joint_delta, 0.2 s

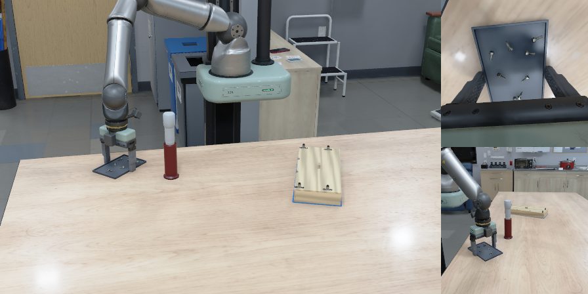R joints 79 64 37 96 -56 40 -148, 368 -428 13, 0 0 -100, 69 72 0, 96. Torso joints 570. Base. Camera 2040 -420 771, -90 17 -39, 19 98 0

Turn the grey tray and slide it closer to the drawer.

R508496507514490501462490
